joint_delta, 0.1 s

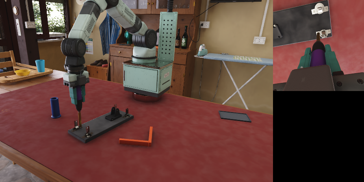R joints 13 51 16 86 -18 45 -71, 555 -48 912, 0 1 -100, 99 -15 0, 30. Camera 1125 572 1240, -82 -47 -33, -51 86 2

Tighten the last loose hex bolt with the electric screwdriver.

R500502500502500496501471
